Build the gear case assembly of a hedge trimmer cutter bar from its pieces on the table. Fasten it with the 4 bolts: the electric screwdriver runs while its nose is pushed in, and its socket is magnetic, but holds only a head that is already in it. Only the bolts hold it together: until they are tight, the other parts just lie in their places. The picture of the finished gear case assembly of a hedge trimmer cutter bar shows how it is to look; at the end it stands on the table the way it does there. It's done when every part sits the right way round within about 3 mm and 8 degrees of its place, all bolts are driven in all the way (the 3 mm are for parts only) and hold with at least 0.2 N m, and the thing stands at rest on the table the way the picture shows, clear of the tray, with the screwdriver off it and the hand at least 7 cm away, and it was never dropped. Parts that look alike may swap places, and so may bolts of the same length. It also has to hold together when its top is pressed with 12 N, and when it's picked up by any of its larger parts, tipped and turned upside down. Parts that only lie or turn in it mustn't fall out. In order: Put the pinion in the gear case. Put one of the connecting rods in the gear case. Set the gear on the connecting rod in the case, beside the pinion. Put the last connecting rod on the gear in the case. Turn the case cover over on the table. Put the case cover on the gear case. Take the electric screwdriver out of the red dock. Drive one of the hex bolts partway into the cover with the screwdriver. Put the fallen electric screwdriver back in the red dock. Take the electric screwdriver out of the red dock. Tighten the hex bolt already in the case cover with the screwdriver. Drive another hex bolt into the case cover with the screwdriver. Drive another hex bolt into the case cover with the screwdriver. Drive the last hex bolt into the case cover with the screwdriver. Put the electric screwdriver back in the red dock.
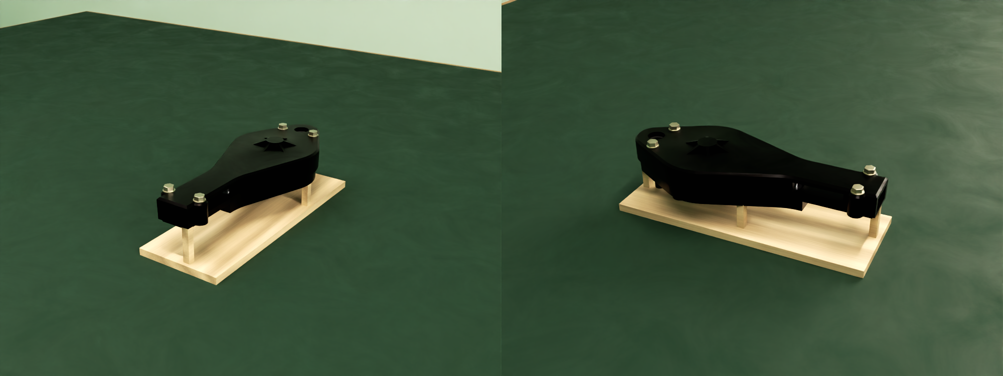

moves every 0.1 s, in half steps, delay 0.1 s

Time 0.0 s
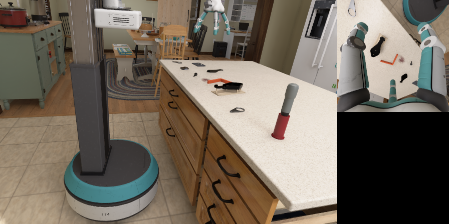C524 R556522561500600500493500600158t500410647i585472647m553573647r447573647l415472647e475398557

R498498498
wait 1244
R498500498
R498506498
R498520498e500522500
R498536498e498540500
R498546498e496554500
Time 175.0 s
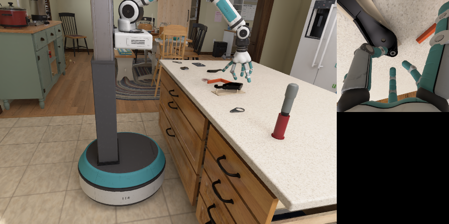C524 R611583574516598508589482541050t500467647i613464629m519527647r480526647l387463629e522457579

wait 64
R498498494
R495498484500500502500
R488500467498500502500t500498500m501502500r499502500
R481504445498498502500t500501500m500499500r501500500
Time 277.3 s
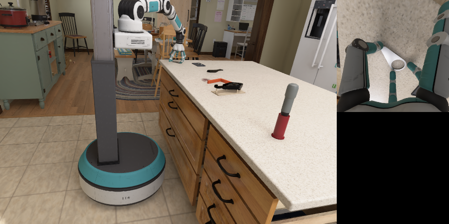C524 R525602750497600501596504471080t500452647i613463629m528538646r472538646l387464629e487494666

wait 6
Rt500502500m499499501r501500501
Rt500503499m499499500r501499500
R498498498t500507498i498501502m497496499r504496499l503501503
Rt500506499i495502504m497496499l506502505
Ri495502505
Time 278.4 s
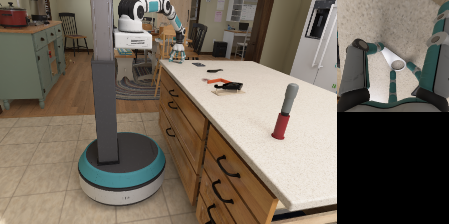C524 R525602750497600501596504471072t500456646i611464631m526536646r474536646l389464631e487494666

Rt500504500i496502504m498497500r502497500l506502505
Rt500505500i495502504m497497500r502496500l505502504
Rt500506499i497501503m497496500r503496500l505502504
Rt500507499m496495499r504495499l505502504
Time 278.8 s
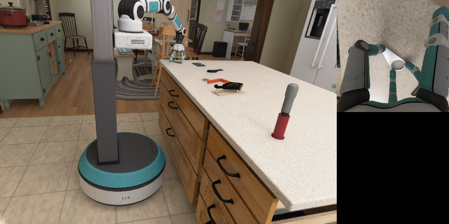C524 R525602750497600501596504471065t500461646i605466636m524533646r475534646l396467637e487494666

Ri497501502r504494499l505501503
Rt500507498m496495498r505494498l505501503
Rt500508498m495494498r505493498
Rt500509497i495501503r506493498l505502503
Ri494502504m494493498l505502503
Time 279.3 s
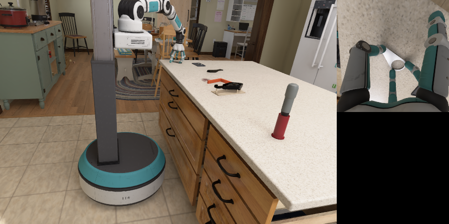C524 R525602750497600501596504471064t500461646i602467638m524532646r475533646l402468641e487494666

Rt500510496i493502504m494493497r507492497l506502503
R498500498i494502504l505502503
Ri495502503l504501502
Rt500510497i495502502
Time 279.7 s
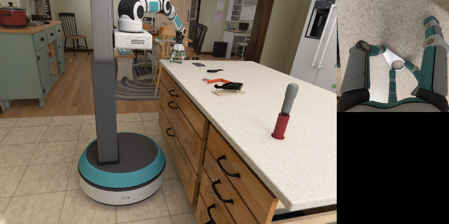C524 R525602750497600501596503471064t500461645i594469643m524532646r475533646l408470644e487494666

R498498498i497501501l502501501
Ri497501501
Ri498500501
hold
Rl501500500
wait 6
R498494496
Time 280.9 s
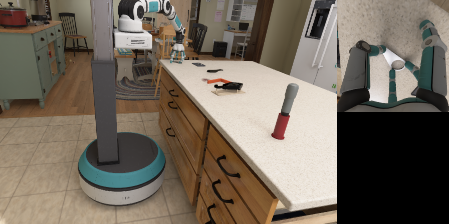C524 R525602750497600501596503471064t500461646i589471645m524532646r475532646l411471645e487494666

R498488496
R500478496
R500470494
R503460486
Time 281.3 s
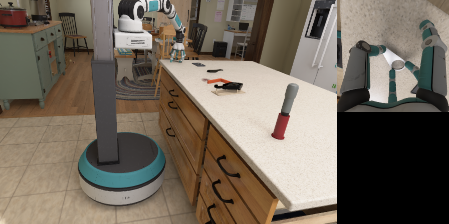C524 R525598750497600501596503471064t500462646i589471645m525532646r475532646l411471645e487490666

R509454473500498500500
R521466447500494500500
R532484420500490500500
R541492404500490500500
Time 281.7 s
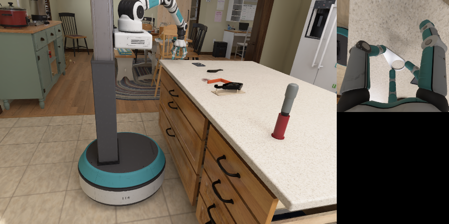C524 R530592739497600501597503475064t500461646i589471645m525532646r475532646l411471645e489477661

R541492400500490498500
R537492400498488498500
R535492402498488500500
R535492402500490500500
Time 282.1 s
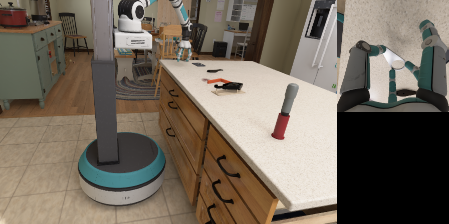C524 R538591718497600501599503484064t500461646i589471645m525532646r475532646l411471645e494464651

R535492402500490500500
R539492402498490500500
R543494402498490498500
R543494404500488498500
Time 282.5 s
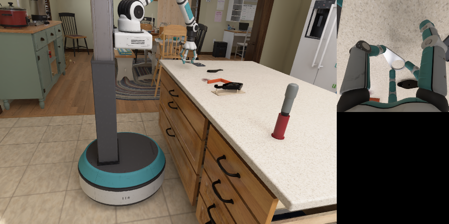C524 R547590696498600501600502491064t500462646i589471645m525532646r475532646l411471645e498456641

R539494406500488500500
R537494406500490500500
R535496404498490498500
R537494404498490498500
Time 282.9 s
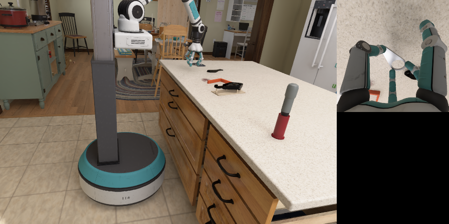C524 R556589676498600501600502500064t500462646i589471645m525532646r475532646l411471645e503451631

R537492404500490500500
R539488404500490500500
R537488402500490498500
R537488402500490498500
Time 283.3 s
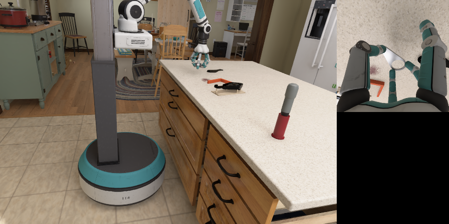C524 R564588655499600501600501508064t500462646i589471645m525532646r475532646l411471645e507448620

R535488402498490500500
R535490402498488500500
R535494404498488498500
R537496406500490498500
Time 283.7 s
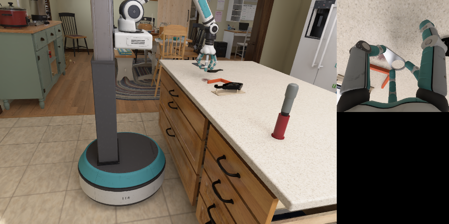C524 R572586633499600501599501517064t500462646i589471645m525532646r475532646l411471645e510446610

R541496406500490500500
R543498404498490500500
R541500404498490498500
R537498404500490498500
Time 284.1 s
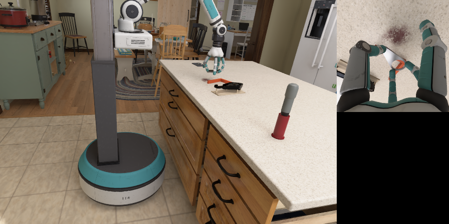C524 R581586613499600501597501524064t500462646i589471645m525532646r475532646l411471645e514448600

R535496404500490498500
R537496402500488498500
R539498400498488500500
R541496404498490500500
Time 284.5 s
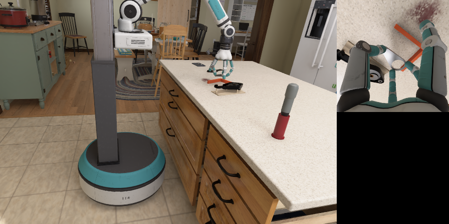C524 R590586591500600501595500533064t500462646i589471645m525532646r475532646l411471645e518451589

R541494410500490498500
R536498418500490498500
R530500428498492498500
R519498447
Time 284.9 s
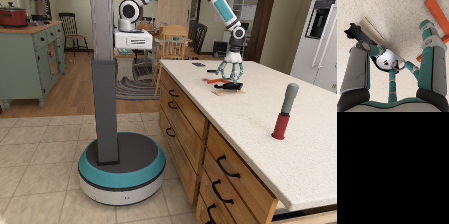C524 R598586573500600501592500539064t500462646i589471645m525532646r475532646l411471645e521456580

R510494467500498500500
R503494486500498500500
hold
hold
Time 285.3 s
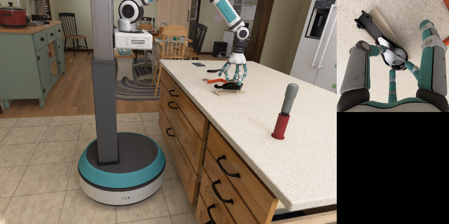C524 R600585569500600500591500541064t500462646i589471645m525532646r475532646l411471645e522457578

hold
hold
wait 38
R500504498
R500512496498500498500
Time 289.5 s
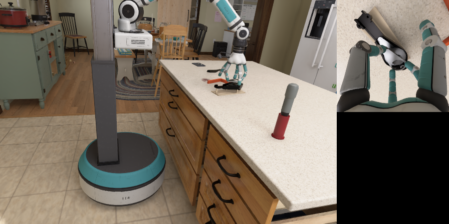C524 R600586569500600500591500541064t500462646i589471645m525532646r475532646l411471645e522457578

R500516496
R500514498
R500508498
hold
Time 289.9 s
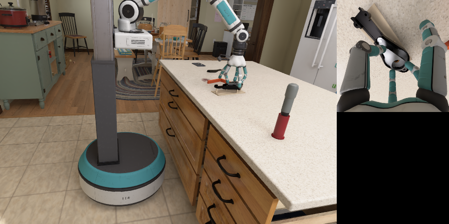C524 R600589568501600499591499540064t500462646i589471645m525532646r475532646l411471645e523459578

hold
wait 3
R496498500500498500500
R496500500
hold
